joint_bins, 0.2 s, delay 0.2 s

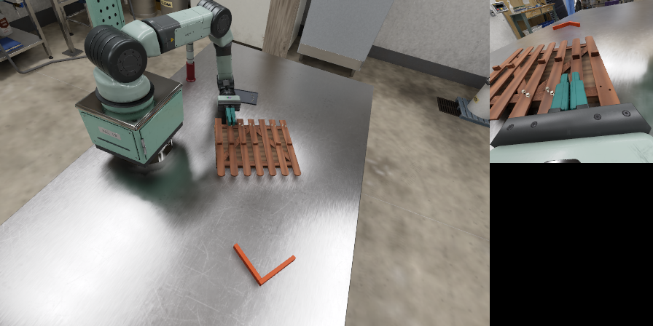R joints -72 83 3 83 -49 90 -9, 243 249 39, 51 -83 -20, -85 -53 0, 6. Camera 527 -560 773, -16 64 -75, 92 37 12

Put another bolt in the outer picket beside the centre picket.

128 128 128 128 128 128 128 0
